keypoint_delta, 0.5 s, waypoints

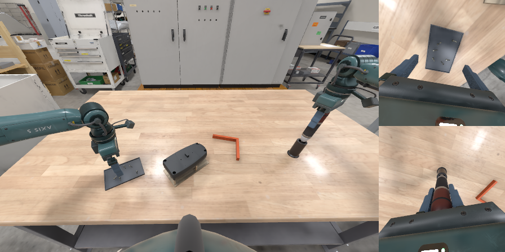R 489 329 427, 0 100 -1, -87 0 -49, 34. L -272 433 327, 0 100 -1, 47 0 -88, 110. Base. Head 0 39. Camera 1276, 0 63 78, 100 0 0

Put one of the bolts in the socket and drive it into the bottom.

R499408499471500486530501519 L499500499500501501502499502 B500500500
